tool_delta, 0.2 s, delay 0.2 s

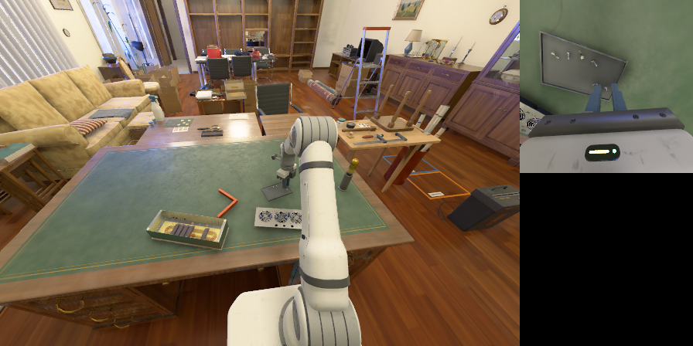R 142 675 664, 5 100 -4, 66 0 75, 18. Base. Camera 709, 0 66 75, 100 0 0

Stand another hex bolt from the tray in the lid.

R500499516500500500494 B500500500
